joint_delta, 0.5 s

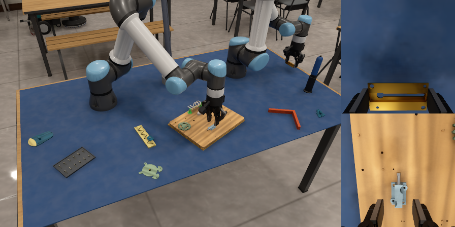R joints 32 24 104 130 89 -78, 484 12 71, 2 3 -100, -94 -34 -3, 36. L joints -95 -1 141 139 90 0, 165 775 50, 0 -1 -100, -100 -8 0, 66. Camera 1337 -578 925, -71 31 -63, 40 92 1

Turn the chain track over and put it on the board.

R483428590657420378501 L559434324114489553490
